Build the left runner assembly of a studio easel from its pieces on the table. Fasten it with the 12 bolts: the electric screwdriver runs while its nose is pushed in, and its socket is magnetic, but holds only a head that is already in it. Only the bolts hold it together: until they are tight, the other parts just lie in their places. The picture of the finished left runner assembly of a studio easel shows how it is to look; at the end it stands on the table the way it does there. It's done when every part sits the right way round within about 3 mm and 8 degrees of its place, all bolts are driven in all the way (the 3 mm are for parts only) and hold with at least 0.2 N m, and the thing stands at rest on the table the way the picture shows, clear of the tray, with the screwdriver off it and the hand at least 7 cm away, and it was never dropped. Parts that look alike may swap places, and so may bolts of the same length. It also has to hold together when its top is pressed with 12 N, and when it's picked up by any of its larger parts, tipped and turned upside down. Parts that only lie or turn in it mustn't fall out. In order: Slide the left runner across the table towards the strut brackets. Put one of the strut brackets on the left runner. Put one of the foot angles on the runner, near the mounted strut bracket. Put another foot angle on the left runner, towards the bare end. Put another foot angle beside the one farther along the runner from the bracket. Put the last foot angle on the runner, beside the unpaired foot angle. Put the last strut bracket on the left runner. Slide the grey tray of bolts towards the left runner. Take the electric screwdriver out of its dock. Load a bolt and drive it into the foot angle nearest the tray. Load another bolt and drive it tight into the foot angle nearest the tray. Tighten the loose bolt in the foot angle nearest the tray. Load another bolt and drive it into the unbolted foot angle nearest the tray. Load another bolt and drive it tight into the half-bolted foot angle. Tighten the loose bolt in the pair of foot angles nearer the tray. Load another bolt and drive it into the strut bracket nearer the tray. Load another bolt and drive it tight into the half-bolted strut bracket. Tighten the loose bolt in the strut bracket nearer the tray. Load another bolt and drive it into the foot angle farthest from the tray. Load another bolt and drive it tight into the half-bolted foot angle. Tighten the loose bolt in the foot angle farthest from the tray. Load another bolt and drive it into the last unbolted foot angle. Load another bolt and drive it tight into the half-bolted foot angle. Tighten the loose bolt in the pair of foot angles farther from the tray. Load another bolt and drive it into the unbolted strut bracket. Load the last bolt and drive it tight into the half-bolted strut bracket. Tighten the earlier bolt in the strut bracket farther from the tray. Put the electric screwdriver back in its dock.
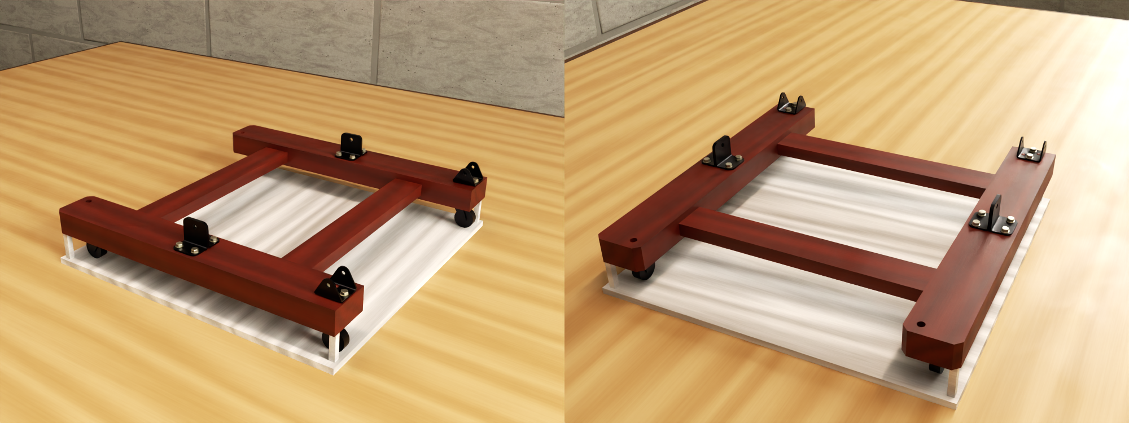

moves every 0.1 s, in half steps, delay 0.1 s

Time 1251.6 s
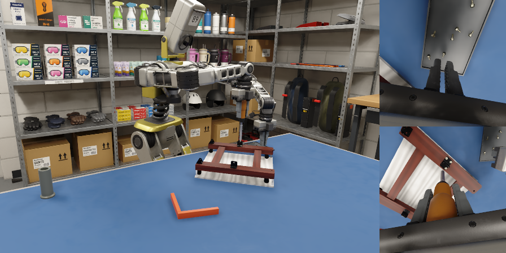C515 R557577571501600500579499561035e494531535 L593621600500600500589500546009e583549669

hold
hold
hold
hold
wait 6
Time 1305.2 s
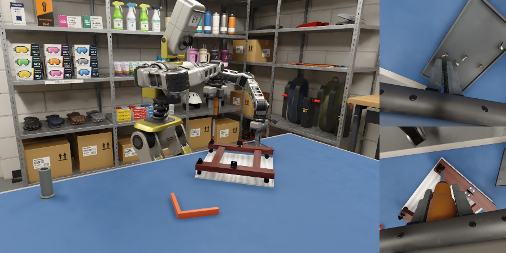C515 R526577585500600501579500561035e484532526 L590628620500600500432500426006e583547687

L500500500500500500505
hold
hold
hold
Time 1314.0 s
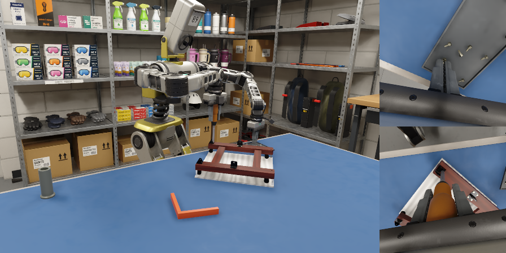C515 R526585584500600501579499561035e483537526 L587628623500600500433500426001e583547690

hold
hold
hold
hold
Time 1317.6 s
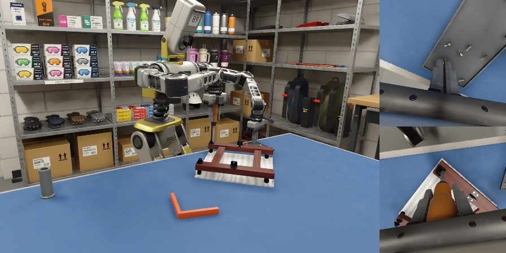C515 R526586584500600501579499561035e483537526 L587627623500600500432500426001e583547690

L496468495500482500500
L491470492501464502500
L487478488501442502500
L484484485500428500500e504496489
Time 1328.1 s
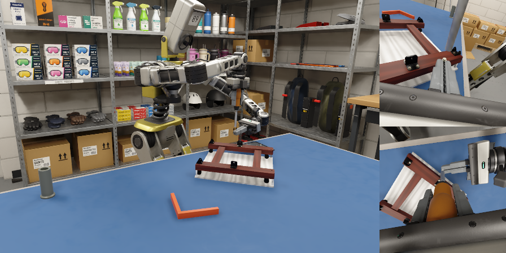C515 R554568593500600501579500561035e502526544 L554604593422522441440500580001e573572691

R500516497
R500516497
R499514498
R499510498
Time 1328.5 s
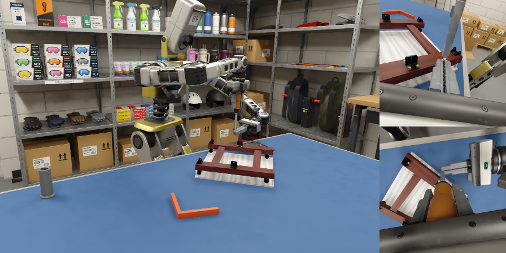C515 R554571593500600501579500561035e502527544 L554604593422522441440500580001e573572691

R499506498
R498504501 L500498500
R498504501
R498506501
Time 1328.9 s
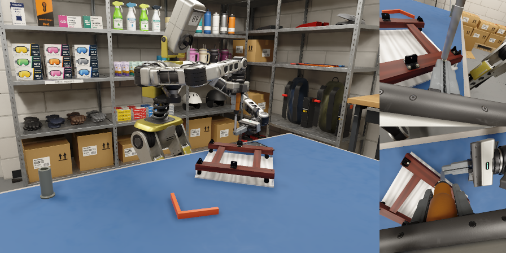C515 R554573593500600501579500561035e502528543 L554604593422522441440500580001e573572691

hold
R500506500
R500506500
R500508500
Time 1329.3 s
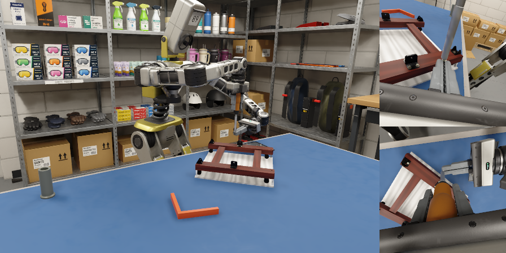C515 R554573593500600501579500561035e502528543 L554604593422522441440500580001e573572691

R498510501
R500510503
hold
R500508500
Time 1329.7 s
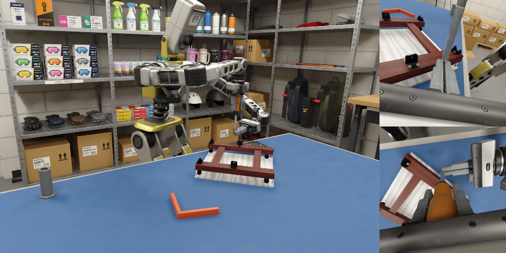C515 R554574593500600501579499561035e502529543 L554604593422523441440500580001e573572691

R499504498
R500500500
R500496500
R498496501
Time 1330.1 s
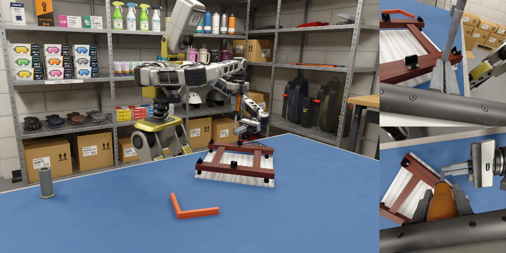C515 R554573593500600501579500561035e502529543 L554604593422522441440500580001e573572690

R498498501
hold
hold
hold
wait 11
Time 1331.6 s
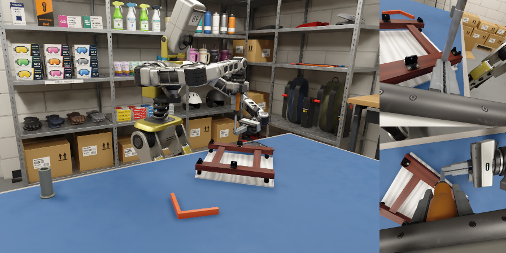C515 R554573593500600500579500561035e502528543 L554604593422522441440500580001e573572691

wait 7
L500500500500498500515
L500500500500498500508
L500500500500500500500
hold
hold
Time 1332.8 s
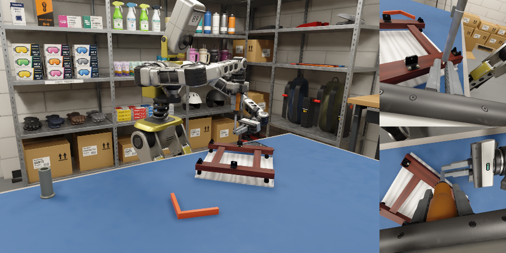C515 R554573593500600501579500561035e502528543 L554604593422522441439500579009e573572691

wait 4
R500494500
R500490500
R500486500
R500484500
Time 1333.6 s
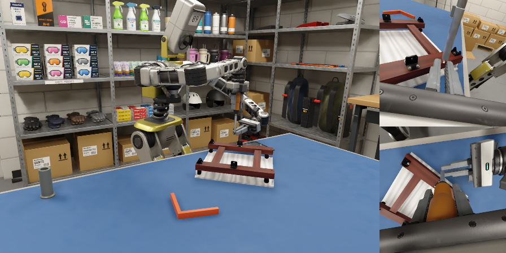C515 R554572593500600501579500561035e502528543 L554604593422522441439500580009e573572691

R500482500
R500482500
R502486499
R502492499
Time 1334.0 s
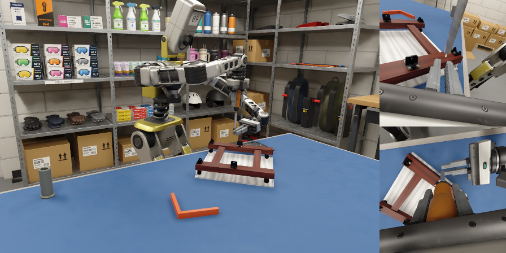C515 R554569593500600501579500561035e502526544 L554604593422522441439500580009e573572691

hold
hold
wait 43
R494500500 L503500503
R486502496 L509496508500502500500
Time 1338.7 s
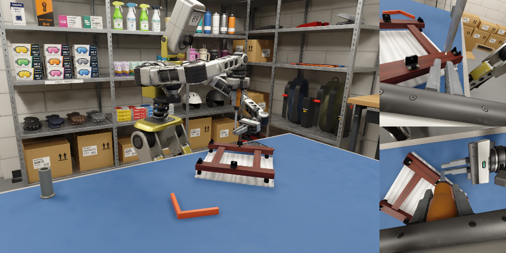C515 R554568593500600501579500561035e502526544 L554604593422522441439500580009e573572691

R474506491 L515496514503508495500
R456510486 L518500521507520486500
R439512479 L520504525510536478500
R429514474 L517508525514550467500
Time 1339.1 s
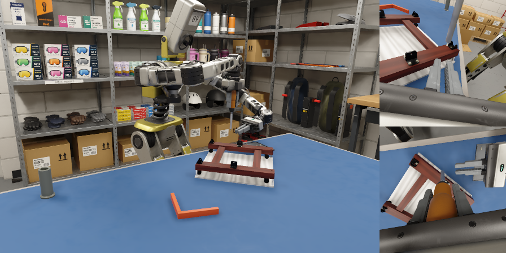C515 R546570590500600500579500561035e499527539 L557604597418529451449501586009e574570689

R424518474 L514514525514560458500
R424518474 L515516524512566455500e522458422
R433516478 L517516522506568452500
R451516484 L520514520501568449500
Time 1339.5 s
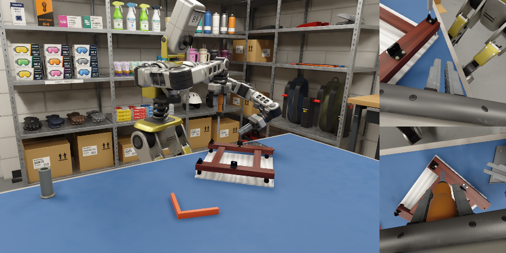C515 R530574585500600501579499561035e488530529 L561607602419558493493503600009e580562674

R470514489 L522514516493566450500
R485510495 L523516514488566452500
R494504500 L523514512482568455500
L525512507477568459500e507472502
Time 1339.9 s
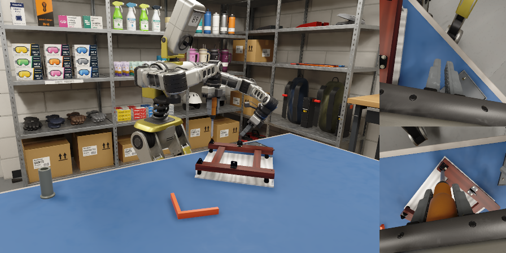C515 R524577583500600501579500561035e482533525 L566610606451584522544502590009e581555664

L525512505471566464500
L524512503467566468500
L520510501466568474500
L518508500467568481500
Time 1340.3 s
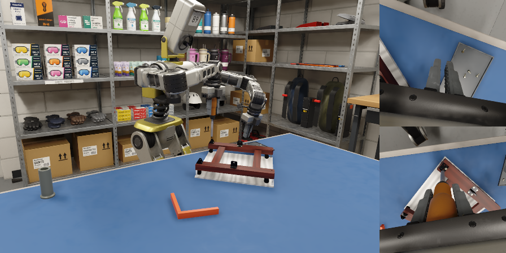C515 R524577583500600501579500561035e482533525 L571612607487598517584502555009e583550668

L516506500474570488500e503490540
L515508502481574493500
L515508502487578498500
R500500500 L514508507494580500500
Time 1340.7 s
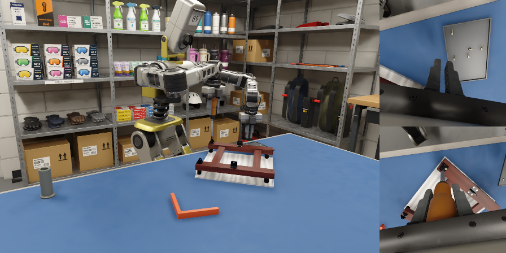C515 R524577583500600501579500561035e482532525 L575614607499600501600501502009e583549676

L514506507499582498500
L514506507500582500500
L514506507500582500500e503488503
L514508507500582500500
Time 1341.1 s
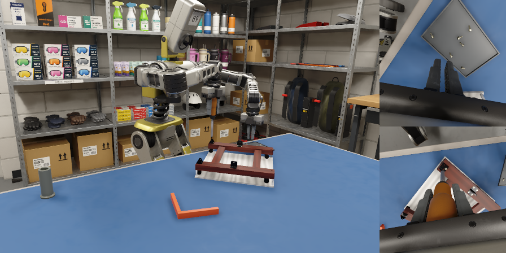C515 R524577583500600501579500561035e482533525 L578616608500600500582500443009e584548679

L514508507500582500500
L514506507500582500500
L514506507500582500500
L514506507500582500500
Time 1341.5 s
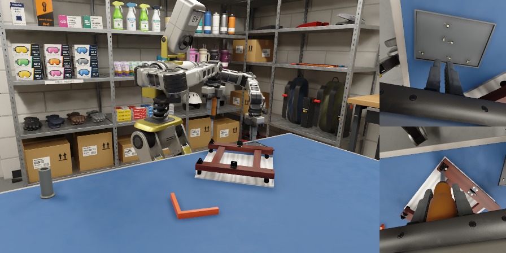C515 R524577583500600501579500561035e482533525 L581617609500600500532500405009e584547680

L514508507500582500500
L514508507500584500500e503490503
L514508507499584498500
L514506507499582498500
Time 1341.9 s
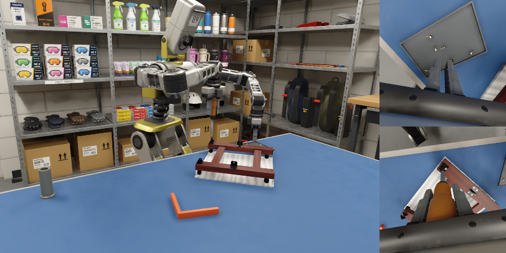C515 R524577583500600501579500561035e482533525 L584619611500600500469500405009e584546680

L514508507500578500500
L511508506500572500500
L510506505500558500500
L507502505500540500500
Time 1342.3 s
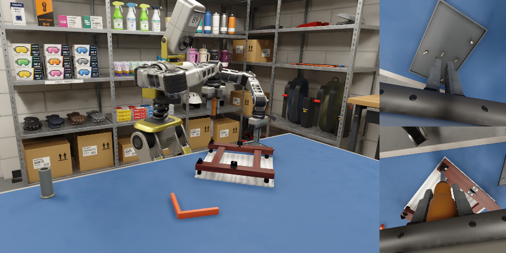C515 R524577583500600501579500561035e482533525 L587621612500600500423500436009e584546682

L503500503500522500500
L501500502500508500500
L500500500500502500500
hold
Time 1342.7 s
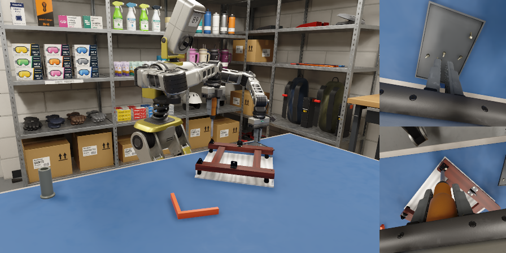C515 R524577583500600501579500561035e482533525 L588621613500600500415500448009e584546682

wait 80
L502502499
L503504495500498500500
L505510490500494500500
L509518486500492500500e500502479
L511524485500492500500
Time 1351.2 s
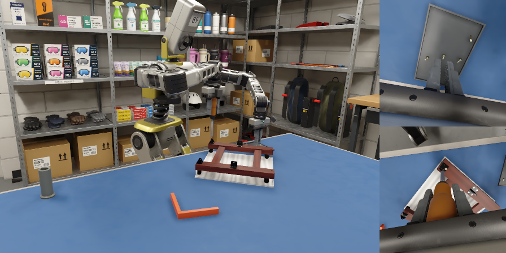C515 R524577583500600501579500561035e482533525 L588622612499600500416500446009e584546681

L508526488500494500500
L505522493
L502514499
L500506500
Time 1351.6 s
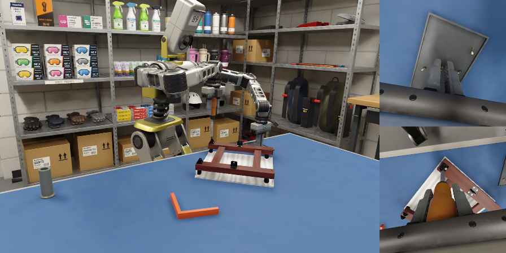C515 R524577583500600501579500561035e482533525 L590627609499600500418500443009e584548677

L500504500
L500504500500498500497
hold
hold
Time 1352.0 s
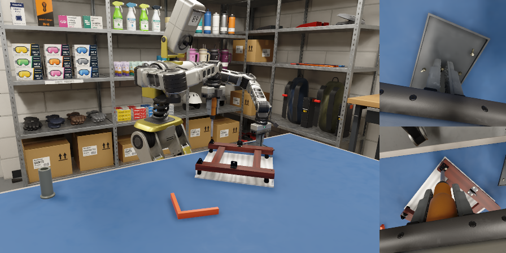C515 R524577583500600501579500561035e482533525 L590628609500600500418500442006e584548677

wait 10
L498502501
L498500501
L502494499
L506490492
L511490488
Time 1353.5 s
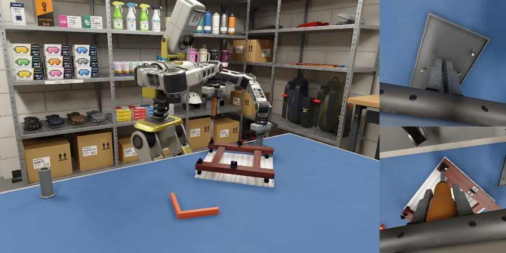C515 R524577583500600501579500561035e482533525 L590627609500600500419500442006e584548677

L512496487500502500500
L511502488
L506508492
L503508497
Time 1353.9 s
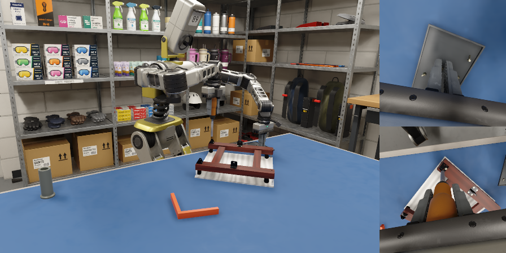C515 R524577583500600501579500561035e482533525 L592626606499600500418500443006e584548674

L500506500
L500504500
hold
L501502502500500500505
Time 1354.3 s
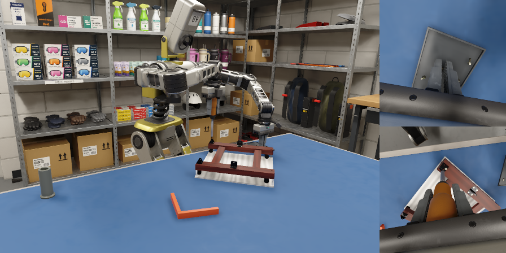C515 R524577583500600501579500561035e482533525 L593628606499600500418500443006e583549673

hold
hold
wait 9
L500500500
L498496501
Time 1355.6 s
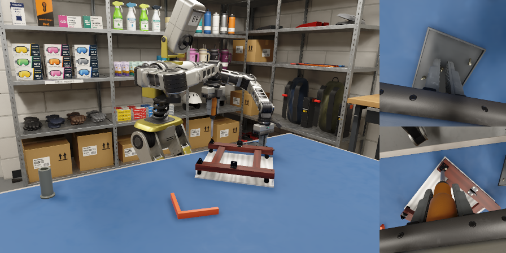C515 R524577583500600501579500561035e482533525 L593628606500600500418500443011e583549673

L498490501
L495480507
L491472514500500500503
L489472515500500500503
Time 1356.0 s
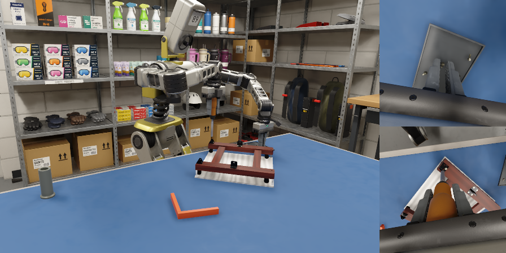C515 R524577583500600501579500561035e482533525 L592625607500600500418500443011e584548675

L491480514500500500497
L494490508
L498496504
hold
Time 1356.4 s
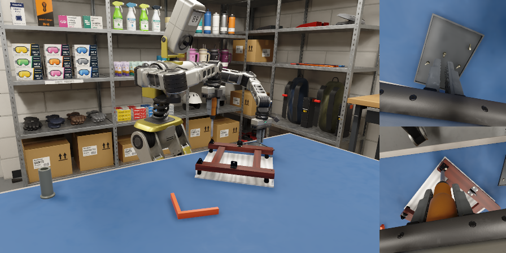C515 R524577583500600501579500561035e482533525 L590621610500600500418500443010e584546679

hold
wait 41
R497502505 L499504498
R494506511 L499510498500498500500
R494516511 L500518500
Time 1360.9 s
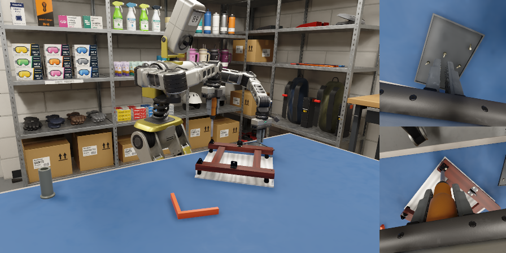C515 R524577583500600501579500561035e482533525 L590621610500600500418500443010e584546679

R494522508 L500524500
R495524504 L499524498
R498520501 L497520500
R500512500 L498514501
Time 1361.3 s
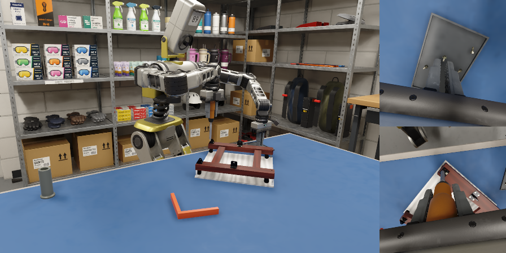C515 R523582585500600501579500561035e483535525 L590626609500600500419500442010e584548678

R500506500 L500508500
R500506500
R500508500 L500502500500500500496
R500506500
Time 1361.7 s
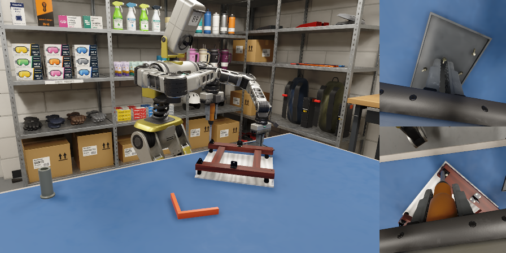C515 R523584585500600501579500561035e482537525 L590628610500600500419500442010e584549677

R500504500 L500502500500500500497
hold
R500506500
hold
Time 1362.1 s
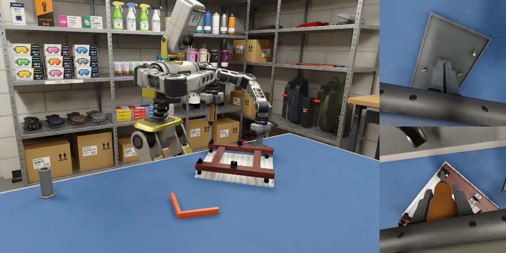C515 R523585585500600501579500561035e482537525 L590628609500600500419500442001e584549677

R500506500
R500506500
R500508500
hold
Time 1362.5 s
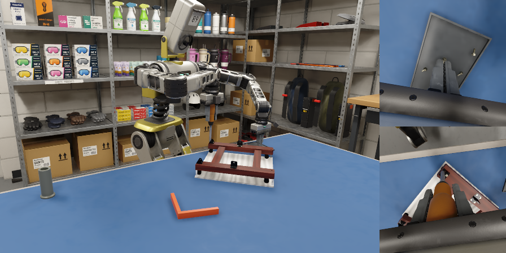C515 R523585585500600501579500561035e482537525 L590628609500600500419500442001e584549677

hold
hold
hold
hold
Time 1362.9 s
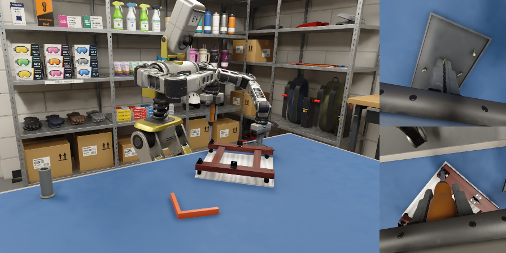C515 R523586585500600500579500561035e482537525 L590628609500600500419500442001e583549677

hold
hold
hold
hold
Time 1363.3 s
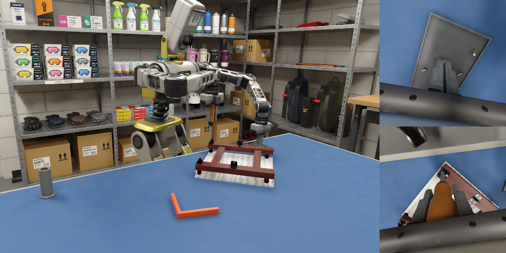C515 R523586585500600500579500561035e483537525 L590628609500600500419500442001e584549677

R500508500
hold
R498510501
R498510501
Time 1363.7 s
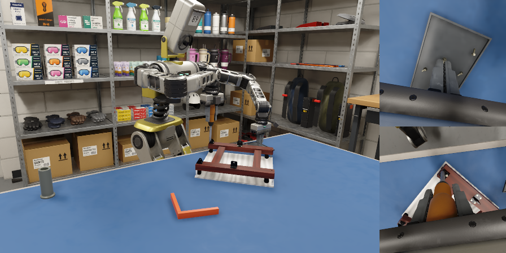C515 R523586585500600501579500561035e482538525 L590628609500600500419500442001e584549677

R500510500
hold
hold
R500510500
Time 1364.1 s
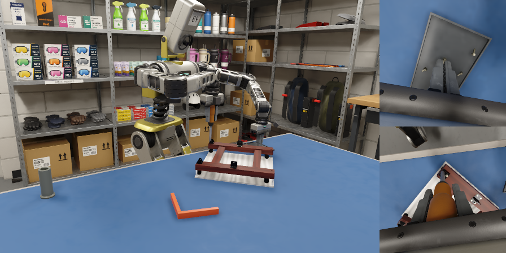C515 R523586585500600500579500561035e482538525 L590628609500600500419500442001e583549677

hold
hold
hold
hold
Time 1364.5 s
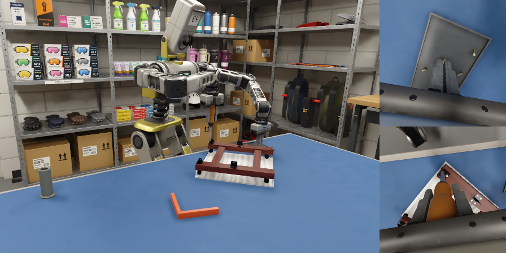C515 R523586585500600500579500561035e482538525 L590628609500600500419500442001e583549677

R500510500
hold
hold
hold
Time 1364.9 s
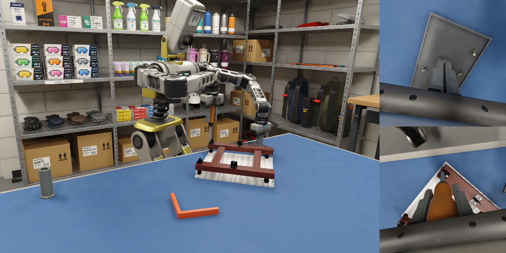C515 R523587585500600500579500561035e483538525 L590628609500600500419500442001e583549677

hold
hold
R500510500
hold
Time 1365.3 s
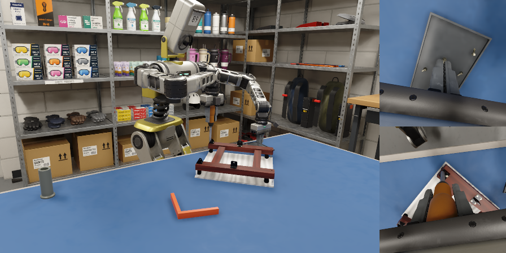C515 R523587585500600501579500561035e482538525 L590628609500600500419500442001e584549677

hold
hold
hold
hold
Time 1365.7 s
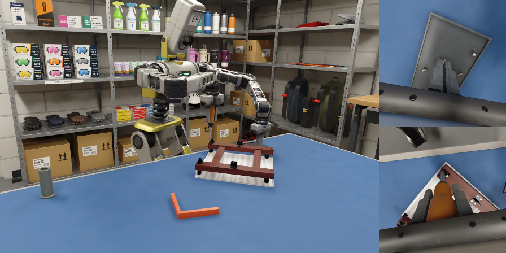C515 R523587585500600500579500562035e483538525 L590628609500600500419500442001e584549677

hold
hold
hold
hold
